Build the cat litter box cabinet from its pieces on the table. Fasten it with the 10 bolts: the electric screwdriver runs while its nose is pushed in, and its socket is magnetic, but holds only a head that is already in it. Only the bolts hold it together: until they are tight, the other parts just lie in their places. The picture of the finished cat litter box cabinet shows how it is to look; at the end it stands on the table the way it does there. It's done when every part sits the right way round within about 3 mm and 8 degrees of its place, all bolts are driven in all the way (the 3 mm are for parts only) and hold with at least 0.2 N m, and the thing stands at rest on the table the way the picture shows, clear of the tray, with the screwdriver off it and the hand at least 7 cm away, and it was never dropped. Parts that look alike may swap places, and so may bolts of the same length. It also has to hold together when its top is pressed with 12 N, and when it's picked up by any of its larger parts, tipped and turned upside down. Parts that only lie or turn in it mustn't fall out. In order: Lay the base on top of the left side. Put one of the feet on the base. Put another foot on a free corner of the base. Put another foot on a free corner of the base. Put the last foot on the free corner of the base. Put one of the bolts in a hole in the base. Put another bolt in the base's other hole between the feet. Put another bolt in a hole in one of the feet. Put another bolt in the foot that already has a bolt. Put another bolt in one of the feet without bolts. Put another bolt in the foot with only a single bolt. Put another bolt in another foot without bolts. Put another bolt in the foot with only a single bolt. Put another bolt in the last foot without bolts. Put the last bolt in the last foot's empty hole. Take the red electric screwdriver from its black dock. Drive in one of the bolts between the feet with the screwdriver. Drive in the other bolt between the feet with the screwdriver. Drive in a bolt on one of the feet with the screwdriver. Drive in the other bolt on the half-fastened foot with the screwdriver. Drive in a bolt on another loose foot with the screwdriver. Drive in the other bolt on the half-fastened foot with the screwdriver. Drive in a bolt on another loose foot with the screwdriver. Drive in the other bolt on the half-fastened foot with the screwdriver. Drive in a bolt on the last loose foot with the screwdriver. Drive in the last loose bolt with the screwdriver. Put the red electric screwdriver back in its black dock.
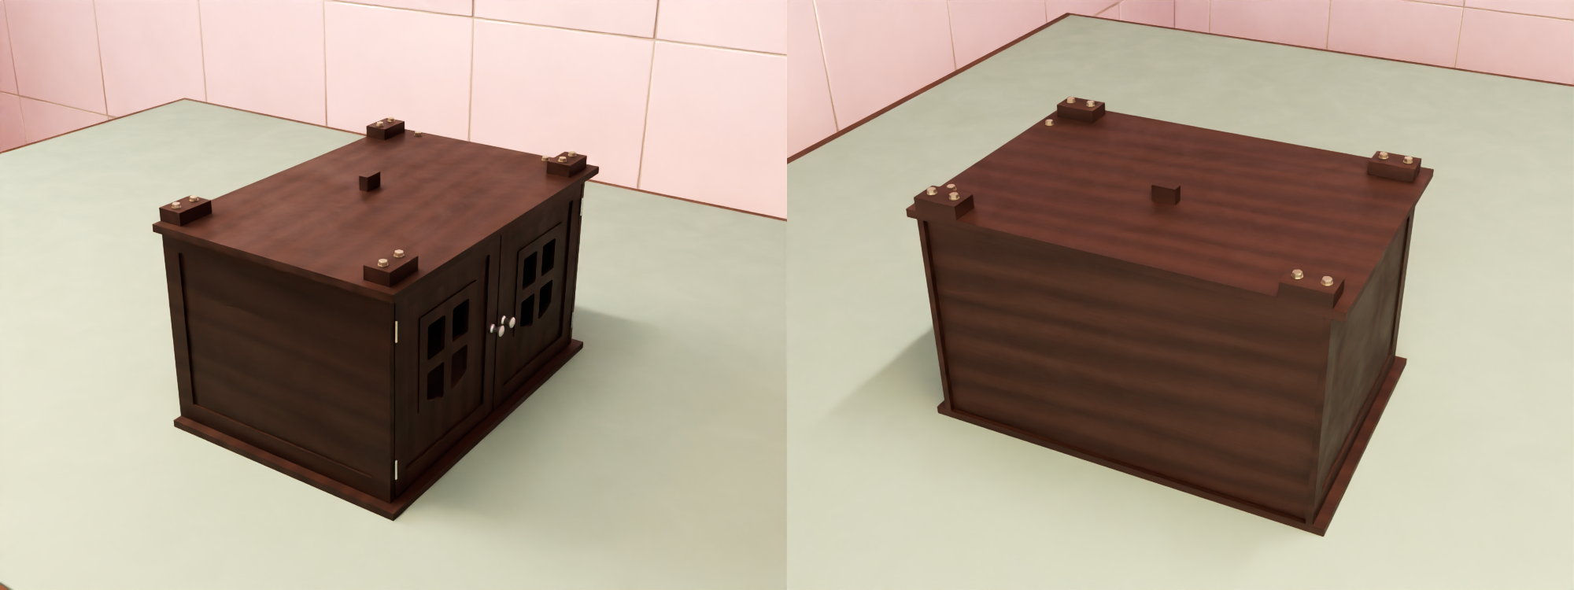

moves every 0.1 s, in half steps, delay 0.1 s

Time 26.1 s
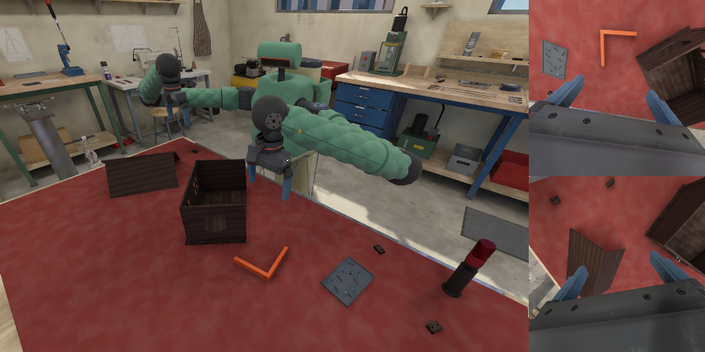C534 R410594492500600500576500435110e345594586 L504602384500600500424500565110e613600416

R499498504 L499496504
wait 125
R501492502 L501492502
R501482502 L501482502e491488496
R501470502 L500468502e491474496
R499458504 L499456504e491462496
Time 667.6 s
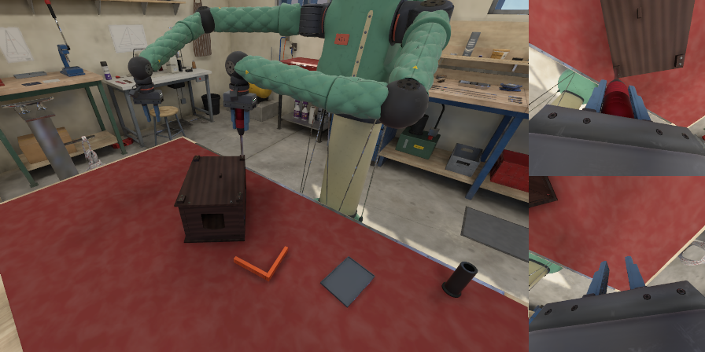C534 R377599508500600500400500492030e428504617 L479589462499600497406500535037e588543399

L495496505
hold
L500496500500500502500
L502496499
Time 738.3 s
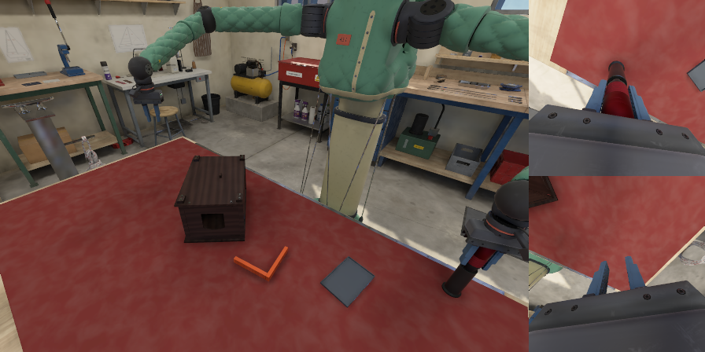C534 R377599507500600500400500492030e428505617 L640636348499600498406500535037e738522407

hold
hold
hold
L502500500498500500519
hold
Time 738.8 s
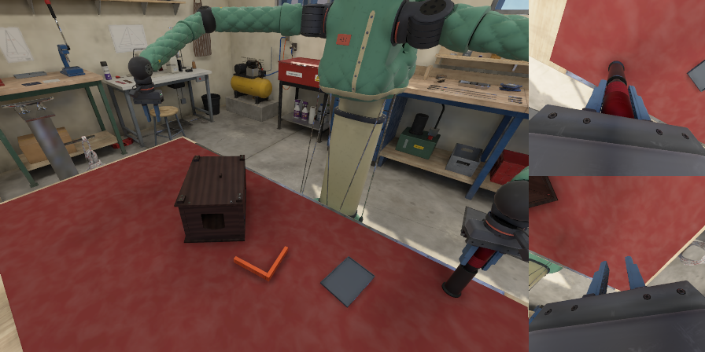C534 R377599508500600500400500492030e428505617 L640636348499600498406500535037e737522407

hold
hold
L501490502
L501456502
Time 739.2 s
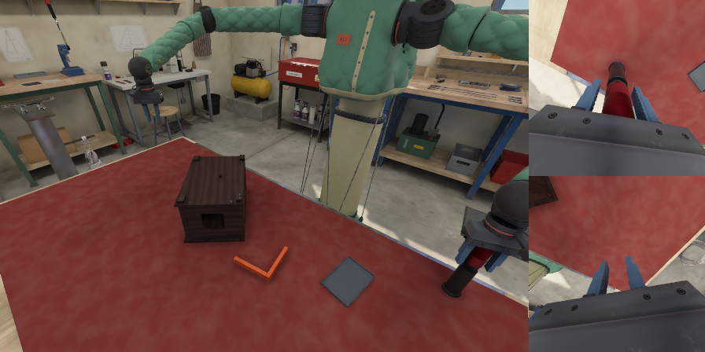C534 R377599507500600500400500492030e428505617 L640637348499600497406500535056e737522407

L501420502
L501404502
L501412502
L500412502
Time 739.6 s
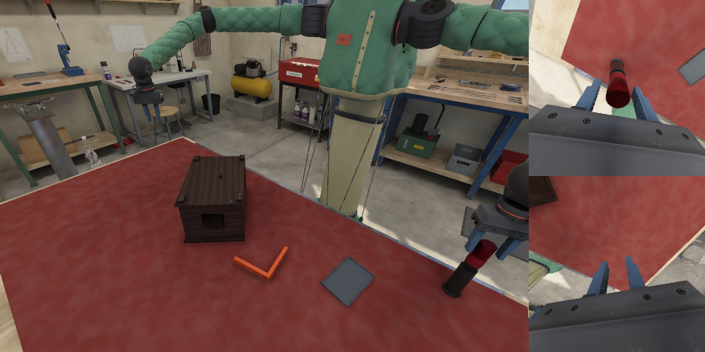C534 R377599507500600500400500492030e428505617 L640622348499600497406500535056e741517409

L500410500
L500422502
L501440502
L501464502
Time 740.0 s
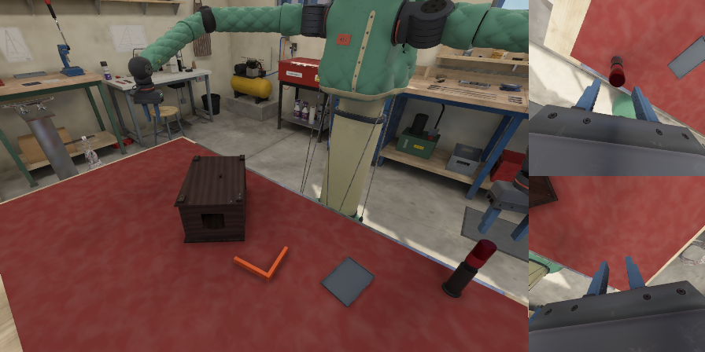C534 R377599507500600500400500492030e428505617 L640605348499600497406500535056e745512412

hold
hold
hold
hold
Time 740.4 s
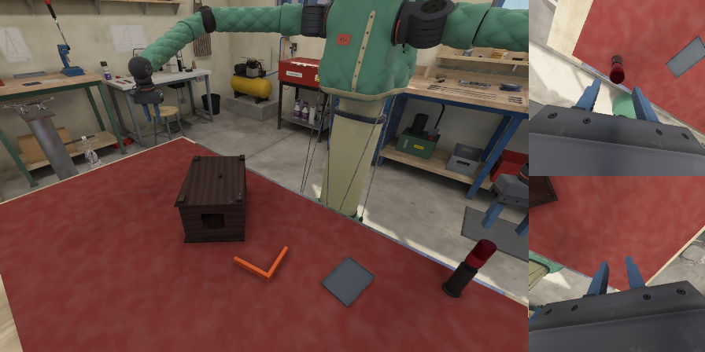C534 R377599507500600500400500492030e428505617 L641603348499600497406500535056e745511413

hold
hold
hold
hold
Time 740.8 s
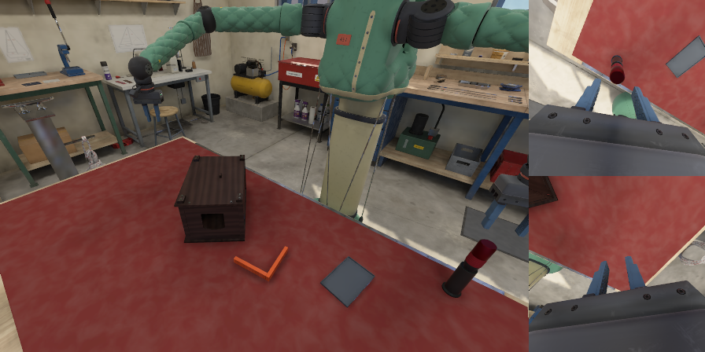C534 R377599507500600500400500492030e428505617 L641603348499600497406500535056e746511413

hold
hold
hold
hold
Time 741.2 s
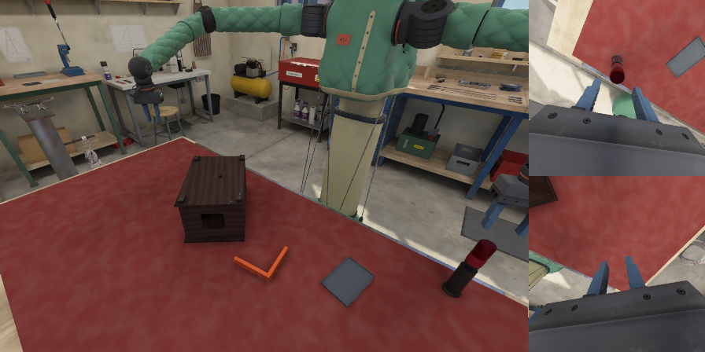C534 R377599507500600500400500492030e428505617 L641603348499600497406500535056e746511413

done
